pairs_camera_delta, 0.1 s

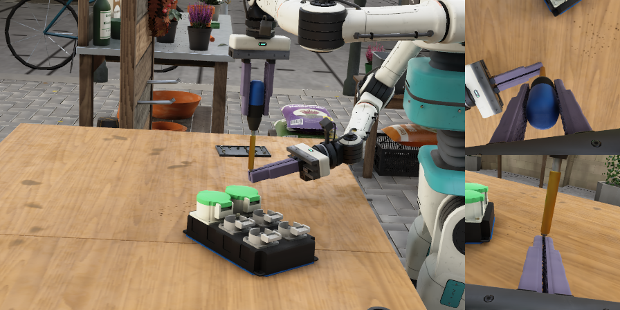R 51 49 1806, -91 24 -33, -39 -27 88, 3. L 51 -104 1758, -6 96 27, -97 1 -24, 36. Base. Camera 1363, 6 -96 -27

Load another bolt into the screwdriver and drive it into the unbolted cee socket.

R: position x=+0 y=-2 z=-1 rotation rx=-0.2 ry=-0.1 rz=+0.3 grip=-3 | L: position x=+0 y=+1 z=-1 rotation rx=+1.2 ry=-20.2 rz=-5.8 grip=-36 | base forward=+0 left=+0 turn_left=+0.0
